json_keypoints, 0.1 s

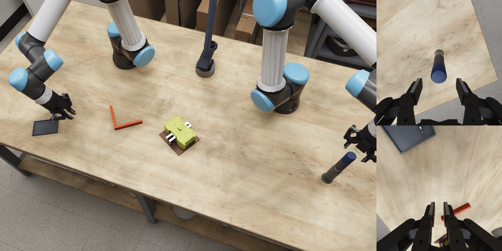R 515 -462 105, -17 29 -94, -99 -6 15, 16. L 392 670 266, 0 0 -100, 50 87 0, 62. Camera 1011 281 1221, -47 -18 -86, -34 94 -1
{"right": {"points": [534.7, -495.8, 218.5, 532.7, -460.4, 102.5, 497.1, -462.6, 108.0]}, "left": {"points": [392.1, 670.0, 386.3, 412.6, 705.0, 266.2, 371.5, 634.0, 266.5]}}

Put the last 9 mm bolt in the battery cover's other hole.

{"right": {"points": [538.2, -531.9, 214.0, 546.4, -508.5, 95.2, 511.4, -517.0, 96.6]}, "left": {"points": [392.1, 670.0, 386.4, 412.5, 705.0, 266.3, 371.4, 634.1, 266.6]}}
